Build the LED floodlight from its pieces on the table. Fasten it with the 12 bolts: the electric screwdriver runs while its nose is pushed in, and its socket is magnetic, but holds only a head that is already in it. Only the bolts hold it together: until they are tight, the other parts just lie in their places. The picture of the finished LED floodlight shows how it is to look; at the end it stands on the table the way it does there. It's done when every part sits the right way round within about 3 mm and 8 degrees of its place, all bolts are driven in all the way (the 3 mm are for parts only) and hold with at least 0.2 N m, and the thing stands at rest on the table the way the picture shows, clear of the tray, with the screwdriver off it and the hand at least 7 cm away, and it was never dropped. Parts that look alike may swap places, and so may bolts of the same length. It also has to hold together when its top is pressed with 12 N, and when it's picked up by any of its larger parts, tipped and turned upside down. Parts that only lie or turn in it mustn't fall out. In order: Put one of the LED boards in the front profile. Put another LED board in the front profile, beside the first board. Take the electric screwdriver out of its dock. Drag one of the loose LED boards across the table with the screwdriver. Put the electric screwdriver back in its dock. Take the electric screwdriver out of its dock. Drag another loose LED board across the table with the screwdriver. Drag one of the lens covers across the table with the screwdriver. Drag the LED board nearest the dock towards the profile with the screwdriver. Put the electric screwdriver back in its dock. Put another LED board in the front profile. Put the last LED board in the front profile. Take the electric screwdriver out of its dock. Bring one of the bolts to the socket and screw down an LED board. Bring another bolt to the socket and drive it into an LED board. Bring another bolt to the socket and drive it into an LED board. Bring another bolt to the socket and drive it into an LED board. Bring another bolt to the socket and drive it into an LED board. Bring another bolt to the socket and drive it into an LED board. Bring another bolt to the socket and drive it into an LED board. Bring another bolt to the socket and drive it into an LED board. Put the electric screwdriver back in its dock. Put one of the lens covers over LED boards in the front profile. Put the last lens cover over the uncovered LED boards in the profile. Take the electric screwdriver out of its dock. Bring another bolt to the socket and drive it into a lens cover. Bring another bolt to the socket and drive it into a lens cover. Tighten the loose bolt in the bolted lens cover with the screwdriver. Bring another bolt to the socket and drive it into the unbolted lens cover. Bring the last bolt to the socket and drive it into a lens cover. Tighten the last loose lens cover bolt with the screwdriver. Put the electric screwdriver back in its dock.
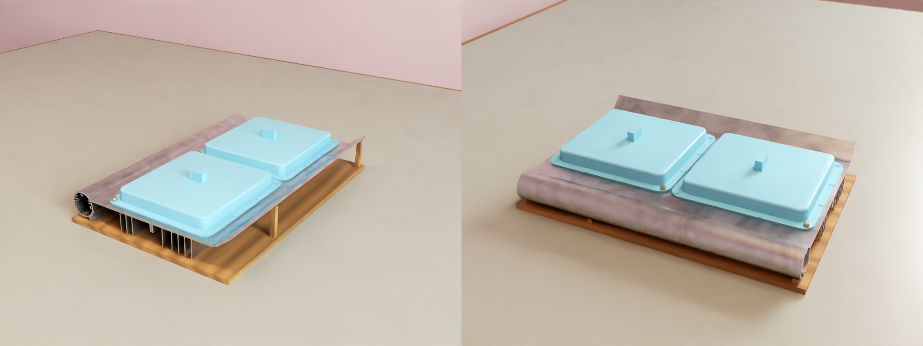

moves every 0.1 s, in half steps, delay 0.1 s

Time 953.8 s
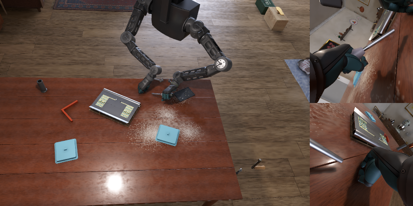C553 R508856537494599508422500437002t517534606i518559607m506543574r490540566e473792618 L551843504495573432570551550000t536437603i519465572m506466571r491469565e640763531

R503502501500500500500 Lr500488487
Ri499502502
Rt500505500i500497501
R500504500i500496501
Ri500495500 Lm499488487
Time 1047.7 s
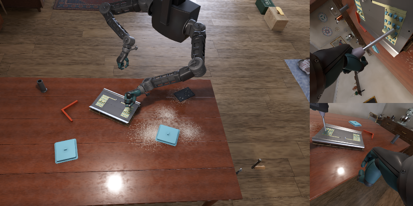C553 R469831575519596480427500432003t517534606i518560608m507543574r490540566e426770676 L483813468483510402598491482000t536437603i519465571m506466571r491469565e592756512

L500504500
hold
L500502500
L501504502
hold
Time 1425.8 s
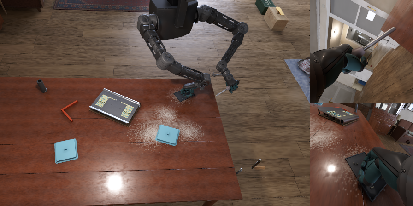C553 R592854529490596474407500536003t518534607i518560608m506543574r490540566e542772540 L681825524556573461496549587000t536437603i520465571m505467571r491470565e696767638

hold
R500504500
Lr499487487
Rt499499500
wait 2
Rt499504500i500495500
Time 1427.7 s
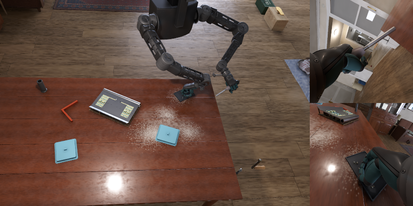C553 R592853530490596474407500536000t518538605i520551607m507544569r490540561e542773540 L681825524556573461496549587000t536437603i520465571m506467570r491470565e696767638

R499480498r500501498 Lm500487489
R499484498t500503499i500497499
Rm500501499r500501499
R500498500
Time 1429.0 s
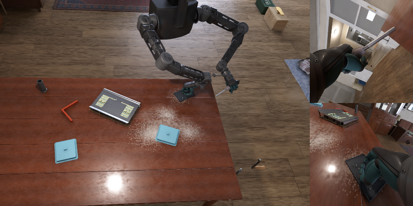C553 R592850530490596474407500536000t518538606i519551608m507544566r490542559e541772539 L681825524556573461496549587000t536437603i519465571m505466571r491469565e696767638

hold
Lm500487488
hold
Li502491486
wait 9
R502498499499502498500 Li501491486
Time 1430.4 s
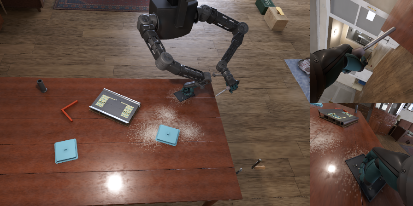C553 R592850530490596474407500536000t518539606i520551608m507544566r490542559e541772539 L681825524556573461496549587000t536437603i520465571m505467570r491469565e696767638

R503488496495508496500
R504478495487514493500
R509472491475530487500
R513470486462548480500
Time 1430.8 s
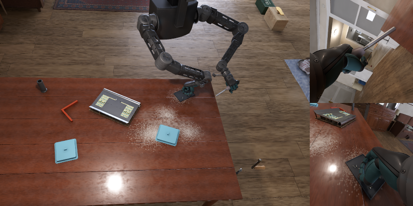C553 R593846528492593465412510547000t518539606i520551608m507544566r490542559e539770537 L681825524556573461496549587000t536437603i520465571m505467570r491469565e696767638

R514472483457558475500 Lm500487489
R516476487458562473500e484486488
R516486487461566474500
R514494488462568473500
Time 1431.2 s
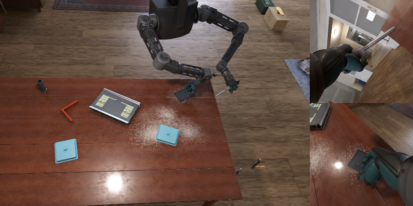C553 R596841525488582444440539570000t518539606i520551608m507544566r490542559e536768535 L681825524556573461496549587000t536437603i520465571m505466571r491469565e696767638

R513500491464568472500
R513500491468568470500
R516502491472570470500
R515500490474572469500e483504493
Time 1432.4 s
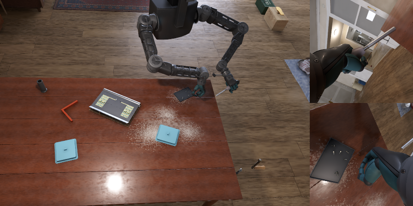C553 R607840519450580467583555509000t518539606i520551608m507544566r490542559e523774533 L681825524556573461496549587000t536437603i520465571m505466571r491469565e696767638

R529498487499572460500
R530498484502572458500
R531498481506570456500e478524505
R531500477506568456500 Li502491486
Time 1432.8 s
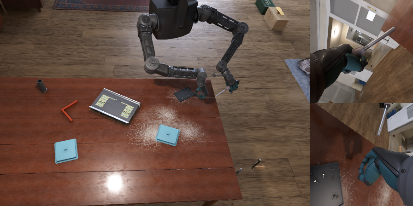C553 R613840517463592489589532468000t518539606i520551608m507544566r490542559e520779534 L681825524556573461496549587000t536437603i520465571m505466571r491469565e696767638

R530504472509566454500
R530512468511566453500
R526528463513566452500
R524544464515562453500
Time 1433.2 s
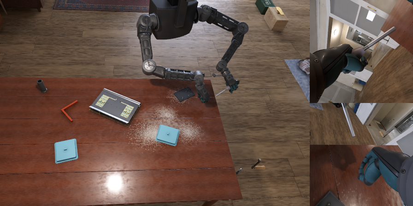C553 R622843510501600509565506425000t518539606i520551608m507544566r490542559e515788538 L681825524556573461496549587000t536437603i520465571m505466571r491469565e696767638

R515552474513546461500
R511550483508530473500e494534522
R506540490504516486500
R503528496t500502499
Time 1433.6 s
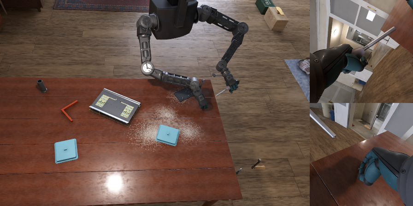C553 R625853506524596513545501411000t518539606i520551608m507544566r490542559e514796543 L681826524556573461496549587000t536437603i520465571m505466571r491469565e696767638

R500516500499500498500t500501500i500499500 Li501491486
Rt500499500i500501500
Rt500497500i500503500
Rt500494501i500505500
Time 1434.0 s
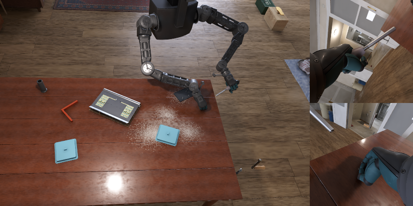C553 R625855506525596513545500411000t518538606i520552608m507544566r490542559e514797543 L681825524556573461496549587000t536437603i520465571m505466571r491469565e696767638

R502500499t500497500i499508500m500499503r500499503
Rm500499505r500499505
Rm500500506r500499505
Rt500499500i499501500r500499504 L499500498
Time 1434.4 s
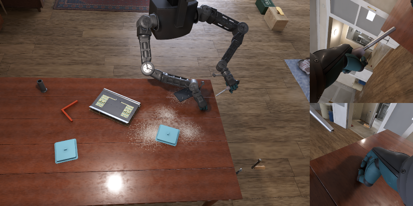C553 R625855506525596513545500411002t517534606i519560608m507543570r490541563e514797544 L681825524556573461496549587000t536437603i520465571m505466571r491469565e696767638

Rt500499500m500500503 L491512496
L482528492501500502500
R496500497498500505500 L468550483
R494500497494500510500 L458562477
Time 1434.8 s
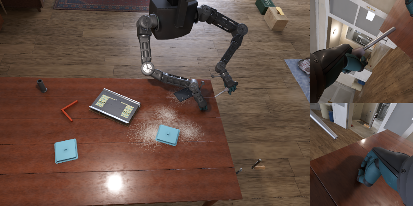C553 R625855506523596512545501411003t517534606i518560608m507543574r490540566e514797543 L677832522556573462496549587000t536437603i520465571m505466571r491469565e694771634

R491498496490500519500 L455564479e473536455
R487498498487500525500 L459558483
R490498499487500527500 L473542487
R493498499488500525500t500504500i501495500 L479528491501500502500
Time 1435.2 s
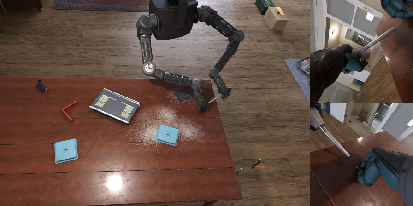C553 R622855505507600504545500411003t517534606i518560608m507543574r490540566e518795542 L669844519556573462496549587000t536437603i520465571m505466571r491469565e688779626

R497500499491500516500t500505500 L484516491
Ri500495500 L485514492
R500502500i500495500 L490514494
R500504500i500495500 L493512495
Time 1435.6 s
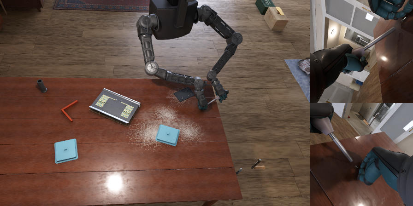C553 R621855505500600500545500411000t518538606i519555608m507543574r490540566e520794542 L666848517556574462496549587000t536437603i520465571m505466571r491469565e686781624

Rt500501500
R500504500t500503500
Rt500504500
Rt500500499i500499499
Rt501502498i501497498m500500499r500500499
Ri501496498m500500497r500500497
Rt500503499
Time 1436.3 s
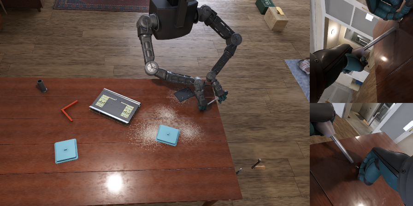C553 R621856505500600500545500411000t518540606i519551607m507543573r490540565e520794543 L665849516556574462496549587000t536437603i520465571m505466571r491469565e685782623

Rt500503499m500500497r500500497 Li502491486
Rm500500497r500500497
Rm500500497
Rm500500497r500501498
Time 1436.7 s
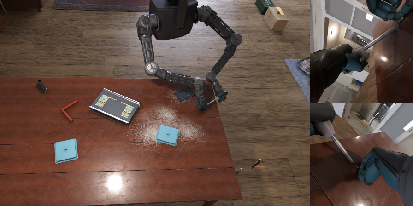C553 R621856505500600500545500411000t517540606i520551607m507544569r490540561e520794543 L665849516556574462496549587000t536437603i520465571m505466571r491469565e685782623

hold
Rr500501499
Rr500501499
hold
hold
Li501491486
hold
hold
hold
L500500500
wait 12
Lr499488487
hold
hold
hold
Rt501508496i501493496r500500501 L493498508500496500500
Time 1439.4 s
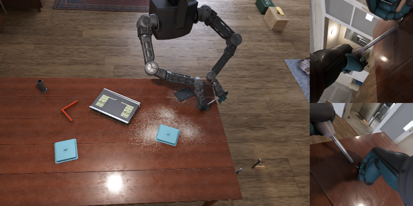C553 R621856505500600500545500411000t517540606i520551607m507544567r490542559e520794543 L665849516555574461496549587000t536437603i520465571m505466571r491469565e685782623

R501500502t502515491i503486491 L485496522500486500500
R501498502t503521485i504482485m500501499r500500499 L480496522500484500500
R504498503i504482485m500501498r500501498 L487498509
Rt504521485m500500497r500501498 L494500497
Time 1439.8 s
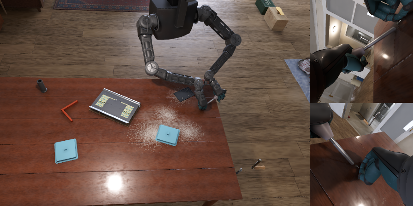C553 R621856505500600500545500411000t517540606i520550607m507544566r490542559e520794543 L663849520558574466489549587000t536437603i520465571m505466571r491469565e684784623

R507500501m500501497r500501498 L497502495e496496488
R504502500 L495502496
L495502498502500499500i502491486
R500502500
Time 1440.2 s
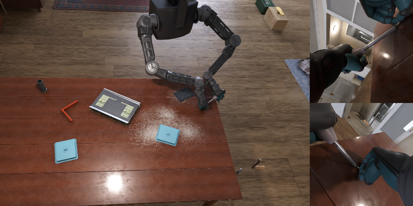C553 R622856506500600500545500411000t517541606i519550607m507545563r490543556e521794543 L662849519558574466489549586000t536437603i520465571m505466571r491469565e683784621

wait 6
Li501491486
hold
L497500499
hold
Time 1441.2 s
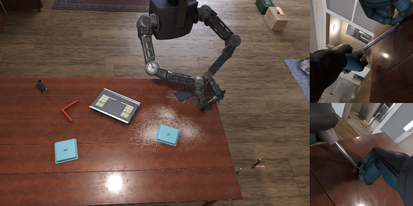C553 R622856505500600500545500411000t517541606i519550607m507545563r490543556e521794543 L661849519558574466488549586000t536437603i520465571m506466571r491469565e683784621

L496502500
L495502498
hold
L496500497
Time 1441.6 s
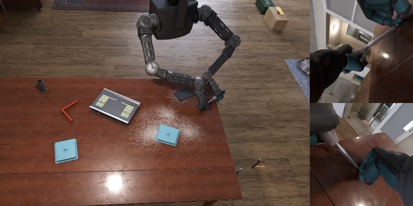C553 R622856505500600500545500411000t517541606i519550607m507545563r490543556e521794543 L661849519558574466488549586000t536437603i520465571m506466571r491469565e682784621

L494500497
hold
L494500497
L494498497
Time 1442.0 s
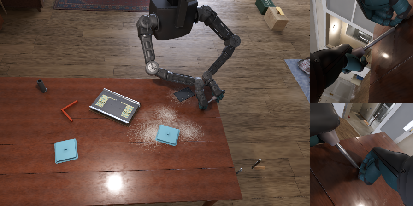C553 R622856505500600500545500411000t517541606i519550607m507545563r490543556e521794543 L660849519558574466488549586000t536437603i520465571m505466571r491469565e682784620

L494496497
L494494497
Rt504520486 L495496498
Rt503518488i503484488 L496502502
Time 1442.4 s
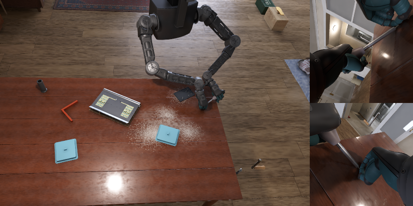C553 R622856505500600500545500411000t517541606i519550607m507545563r490543556e521794543 L660849518558574466489549587000t536437603i520465571m505466571r491469565e682784620

Rm500499501 L504502503
Rt503517488i503485488 L506504506
Rt503516489i503485489r500500501
Rt503517488i503485488 L502502504m500487488
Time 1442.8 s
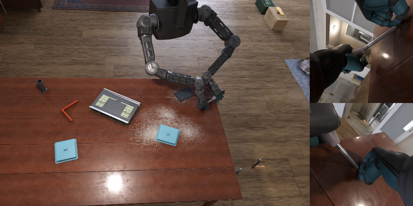C553 R622856505500600500545500411000t517541606i520550607m507544564r490543556e521794543 L660849519558574466488549586000t536437603i520465571m506466571r491470565e682785621

L498502501
Rt503518487i503484487 L497500499
L495498498
L495496498
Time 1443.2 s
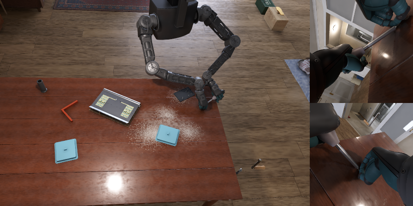C553 R622856505500600500545500411000t517541606i520550607m507544564r490543557e521794543 L660849519558574466488549586000t536437603i520465571m506467570r491470565e682785620

L496494497
Ri503484488 L496494497
L499496498
Rt503517488 L502500499
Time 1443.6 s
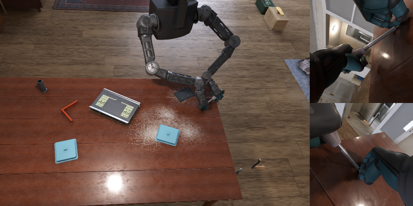C553 R622856505500600500545500411000t517541606i520550607m507544564r490543557e521794543 L659849519559574466489549587000t536437603i520465571m506467570r491469565e682785620

Ri503485488 L507502501
L506502503m500487489
L506502503
L503502501
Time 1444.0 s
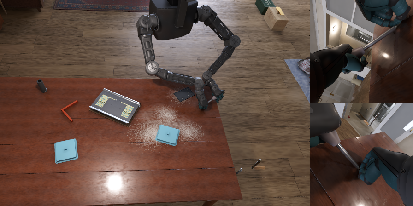C553 R622856505500600500545500411000t517541606i520550607m507544564r490543557e521794543 L660849519558574466489549587000t536437603i520465571m506467571r491469565e682785621

L497502499
L496500497
L494498497
L495496498
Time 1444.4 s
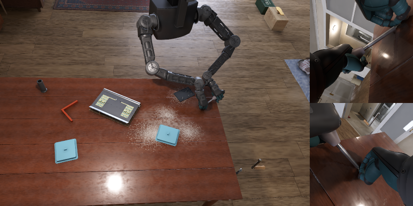C553 R622856505500600500545500411000t517541606i520550607m507544564r490543557e521794543 L660849518558574466488549587000t536437603i520465571m506467571r491469565e682785620

L497494499i502491486
L497494499
L500494500
L505494504
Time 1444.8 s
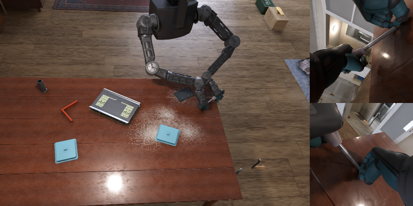C553 R622856505500600500545500411000t517541606i520550607m507544564r490543557e521794543 L659848518559574466489549587000t536437603i520465571m506466571r491469565e682785620

L511492508
L514488509
L516486509
L520484512
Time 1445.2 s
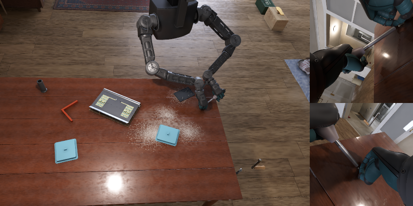C553 R622856505500600500545500411000t517541606i520550607m507544564r490543557e521794543 L662846520559573466489549587000t536437603i520465571m506466571r491469565e684783622

L516488512e513484511
L508494507i501491486
hold
Lm499487489
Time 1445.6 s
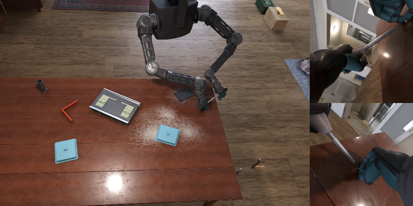C553 R622856505500600500545500411000t517541606i520550607m507544564r490543557e521794543 L664845521559573466489549587000t536437603i520465571m506466571r491469565e686781624

hold
hold
hold
hold
hold
hold
hold
Lm500487489
hold
hold
hold
hold
hold
hold
Lm500487488
hold
hold
hold
hold
Li502491486
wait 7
Lm501487489
hold
Li501491486m500487489
hold
hold
L499500498
R495502498 L501508493500504500500
R491502496 L501516488500510500500
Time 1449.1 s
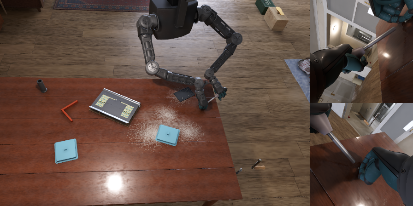C553 R622856505500600500545500411000t517541606i520550607m507544564r490543557e521794543 L664845521559573466489549587000t536437603i520465571m506466571r491469565e686781624

L502518487501510502500
L501516486501510502500
hold
hold
